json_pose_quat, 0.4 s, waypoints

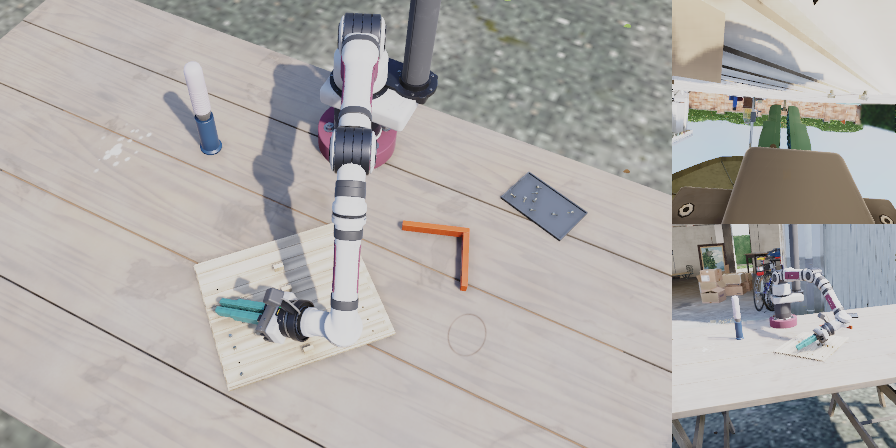R 488 -23 38, 10 -92 -38, 99 11 0, 6. Camera 862 392 1091, -49 -25 -83, -46 89 0
{"arm": {"position": [0.488, -0.023, 0.038], "rotation": [0.413, 0.555, 0.619, -0.373], "gripper": 0.006}}

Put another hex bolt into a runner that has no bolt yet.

{"arm": {"position": [0.488, -0.023, 0.031], "rotation": [0.413, 0.554, 0.620, -0.371], "gripper": 0.000}}
